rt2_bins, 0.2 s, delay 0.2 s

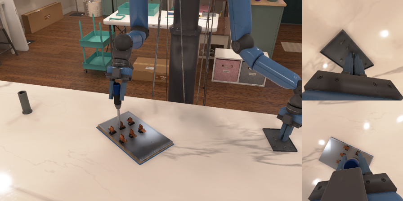R 477 -197 186, 51 0 -86, 0 -100 0, 35. L 358 501 17, 15 -11 -98, 63 77 1, 8. Camera 1369 166 747, -83 -20 -52, -24 97 0

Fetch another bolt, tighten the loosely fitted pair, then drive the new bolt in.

0 129 128 128 128 128 128 254 128 128 128 128 128 128 231
